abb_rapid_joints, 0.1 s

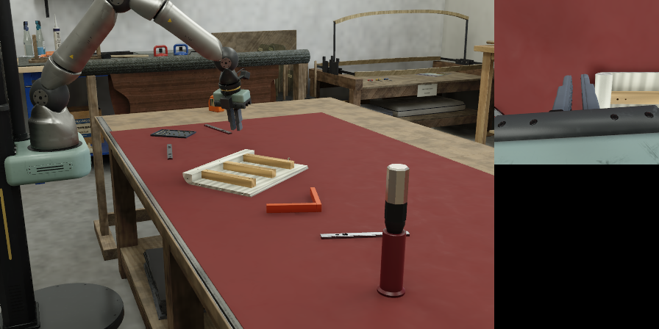R joints 32 35 16 95 2 44 -59, 594 -153 101, 18 14 -97, 63 -78 0, 12. Torso joints 430. Base. Camera -23 -1872 496, 34 90 -28, 93 -36 -2
MoveAbsJ [31.7,34.6,16.4,95.3,2.4,43.8,-59.3], vmax, fine, tool0;
g_MoveTo 12.1;
Set_torso [430.0];
Set_base [0.0,0.0,0.0];

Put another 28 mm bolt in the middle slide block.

MoveAbsJ [22.7,32.4,13.1,98.0,-2.8,46.2,-50.5], vmax, fine, tool0;
